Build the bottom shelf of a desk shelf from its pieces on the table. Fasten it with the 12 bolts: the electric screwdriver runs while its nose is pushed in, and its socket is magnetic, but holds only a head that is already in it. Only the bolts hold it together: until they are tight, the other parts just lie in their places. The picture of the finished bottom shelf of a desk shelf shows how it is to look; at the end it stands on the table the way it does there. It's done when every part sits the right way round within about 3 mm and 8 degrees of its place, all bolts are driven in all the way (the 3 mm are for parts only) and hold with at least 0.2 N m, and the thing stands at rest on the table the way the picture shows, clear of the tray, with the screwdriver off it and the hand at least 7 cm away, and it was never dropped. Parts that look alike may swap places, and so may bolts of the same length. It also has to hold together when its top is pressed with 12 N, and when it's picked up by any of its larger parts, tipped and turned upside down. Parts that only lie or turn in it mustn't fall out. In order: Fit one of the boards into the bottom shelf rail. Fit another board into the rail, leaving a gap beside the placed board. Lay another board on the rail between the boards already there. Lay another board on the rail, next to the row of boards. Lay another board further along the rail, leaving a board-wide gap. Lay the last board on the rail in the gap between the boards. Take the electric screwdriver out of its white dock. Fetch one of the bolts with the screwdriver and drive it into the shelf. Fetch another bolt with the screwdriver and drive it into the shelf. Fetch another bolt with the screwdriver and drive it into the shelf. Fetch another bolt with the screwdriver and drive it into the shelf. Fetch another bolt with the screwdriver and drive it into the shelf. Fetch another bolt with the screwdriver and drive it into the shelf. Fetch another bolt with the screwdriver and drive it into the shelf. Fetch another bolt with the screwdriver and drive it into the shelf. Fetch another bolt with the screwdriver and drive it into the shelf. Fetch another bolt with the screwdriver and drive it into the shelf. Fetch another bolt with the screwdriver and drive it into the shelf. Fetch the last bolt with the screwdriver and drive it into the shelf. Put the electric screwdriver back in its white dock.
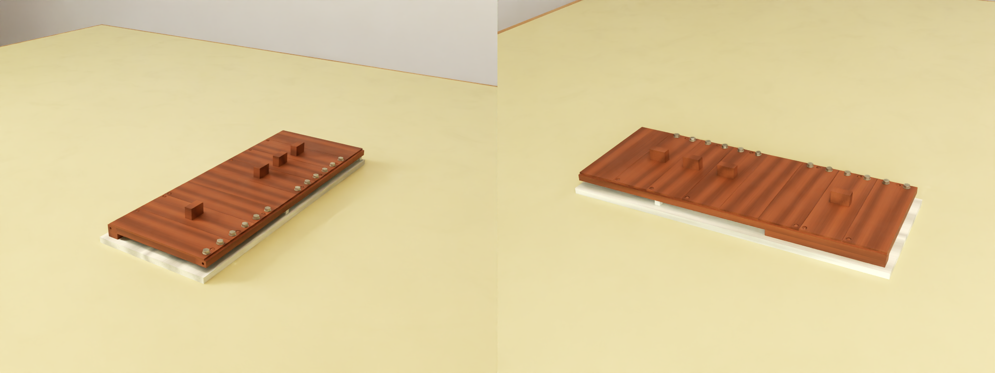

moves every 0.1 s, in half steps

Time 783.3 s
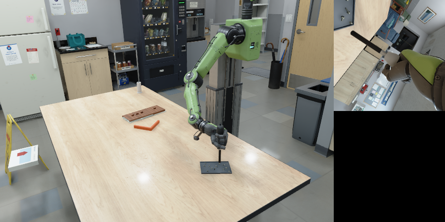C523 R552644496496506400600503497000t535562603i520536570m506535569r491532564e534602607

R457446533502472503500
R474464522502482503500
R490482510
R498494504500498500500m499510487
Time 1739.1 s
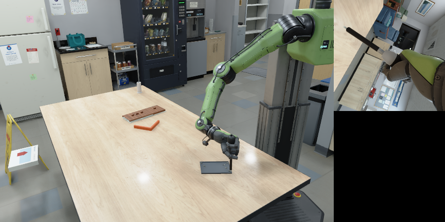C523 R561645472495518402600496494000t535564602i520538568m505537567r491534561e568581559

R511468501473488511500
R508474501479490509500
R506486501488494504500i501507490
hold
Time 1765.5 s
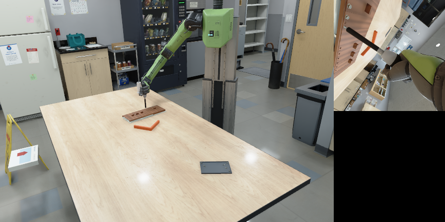C523 R440648696435503424576502435000t535564602i520538568m505537567r491534561e498588761

hold
R502502499
hold
R502500499502500499500
R500500500
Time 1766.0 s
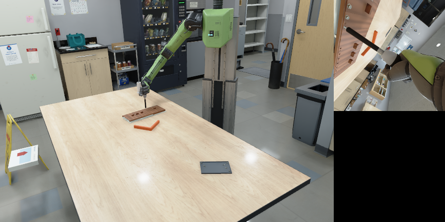C523 R440649696435504424576502435000t535564602i520538568m505537567r491534561e498588761

hold
Rm501509490
R500500500500500500500
hold
hold
hold
Rm500509491
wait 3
Rm499509490
hold
hold
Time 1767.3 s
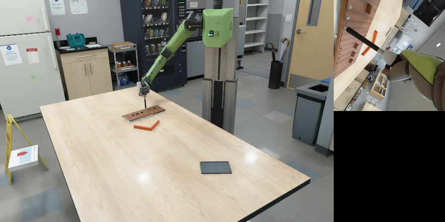C523 R440649696434504425576502435000t535564602i520538568m505537567r491534561e498588761

hold
hold
hold
hold
hold
hold
Ri500507491m500509491
hold
hold
hold
hold
hold
hold
hold
Ri501506490
hold
Rm501509490
hold
hold
hold
hold
hold
Rm500509490
hold
hold
hold
Rm499509490
Ri501506490
hold
hold
hold
hold
hold
hold
Rm500509491
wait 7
Rm501509490
hold
hold
hold
hold
hold
Rm500509491
hold
hold
hold
Rm499509490
hold
hold
hold
hold
R500502500
R500502500502502499500
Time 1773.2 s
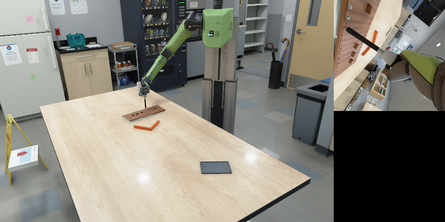C523 R440649696434504425575502434000t535564602i520538568m505537567r491534561e498589761

R500502500i501507490
R503502500
hold
R504500499m500509491
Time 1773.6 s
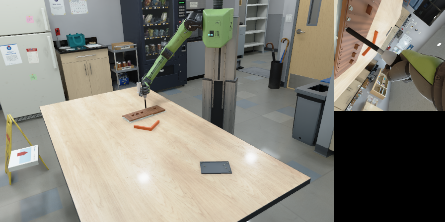C523 R441649696434504425575503434000t535564602i520538568m505537567r491534561e498589761

hold
R497500500
R492500499500502500500
R492498499
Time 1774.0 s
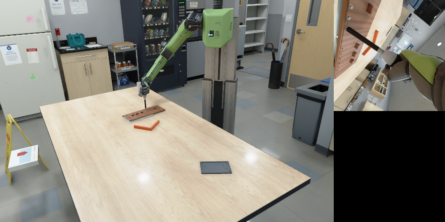C523 R440649696433504426575502433000t535564602i520538568m505537567r491534561e498589761

R497500500
R502500503
R506500508501498502500
R506500508m501509490
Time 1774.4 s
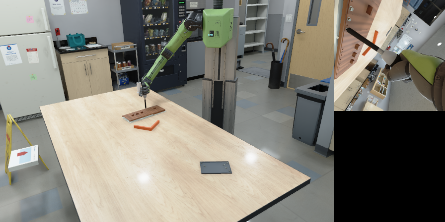C523 R440649696434504425575502434000t535564602i520538568m505537567r491534561e498589761

hold
R501500494
R499502488502502499500
hold
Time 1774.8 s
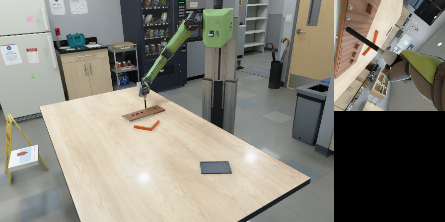C523 R440650695433504426574503433000t535564602i520538568m506537567r491534561e498589761

hold
R500500503m500509490
R499498506
hold
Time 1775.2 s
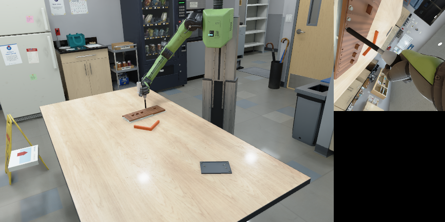C523 R440650696434505425575502434000t535564602i520538568m506537567r491534561e498589761

hold
Rm499509491
hold
hold
hold
hold
hold
hold
hold
Rm500509490
hold
hold
hold
hold
hold
hold
hold
hold
hold
Rm501509490
hold
hold
hold
hold
hold
Rm500509491
hold
hold
hold
Rm499509490
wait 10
Rm500509491
hold
hold
hold
hold
hold
hold
Rm501509490
hold
hold
hold
hold
Ri500506490
Rm500509490
hold
hold
Rm499509490
hold
hold
hold
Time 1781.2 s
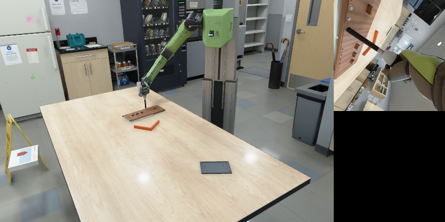C523 R440650696433504425575502433000t535564602i520538568m505537567r491534561e498589761

hold
Ri501506490r500510493
hold
hold
Rm500509491
hold
hold
hold
Rr499509493
hold
Rm501509490
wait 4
Rm500509490
hold
Rr499509492
hold
Ri501506490m499509490
hold
hold
hold
Rr499510493
hold
Rm500509491
R500500500
R500502500
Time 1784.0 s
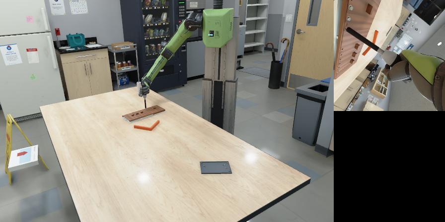C523 R440650696433504426575502433000t535564602i520538568m505537567r491534561e498589761

R500504500501502502500
R500506500
R500506500500502500500
R498506501498502501500
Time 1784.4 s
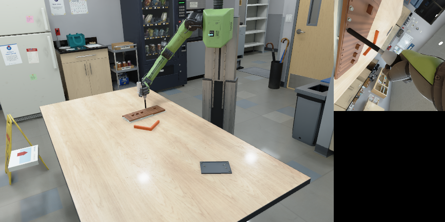C523 R440650696433505426574502433000t535564602i520538568m505537567r490534561e498589760

hold
R501504502
hold
hold
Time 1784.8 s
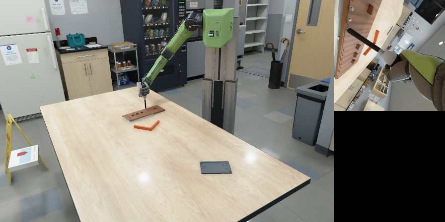C523 R440650696432505427574502432000t535564602i520538568m505537567r490534561e498590760

hold
hold
Rm501509490
hold
